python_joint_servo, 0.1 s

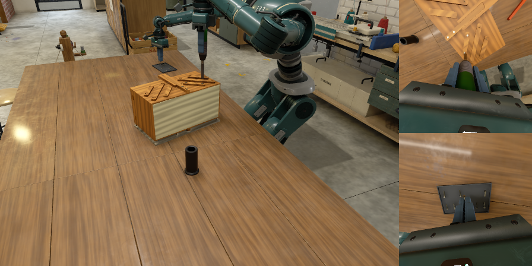R joints 75 52 -81 62 -95 81 -27, 549 -423 818, 1 4 -100, 58 -81 -2, 2. L joints 104 59 -75 113 -72 111 39, 381 255 1074, 0 0 -100, -34 -94 0, 31. Torso joints 345. Base. Camera 506 1301 1373, -9 -84 -53, -99 11 0
right.servo_j([1.302, 0.905, -1.418, 1.075, -1.650, 1.421, -0.467])
right.gripper.move(0.002)
left.servo_j([1.813, 1.023, -1.311, 1.976, -1.254, 1.940, 0.681])
left.gripper.move(0.031)
torso.move(0.345)
base.move(0.000, 0.000, 0.000)

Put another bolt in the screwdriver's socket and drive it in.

right.servo_j([1.286, 0.952, -1.368, 1.201, -1.548, 1.426, -0.485])
right.gripper.move(0.000)
left.servo_j([1.930, 0.933, -1.413, 1.932, -1.197, 1.903, 0.729])
left.gripper.move(0.001)
torso.move(0.347)
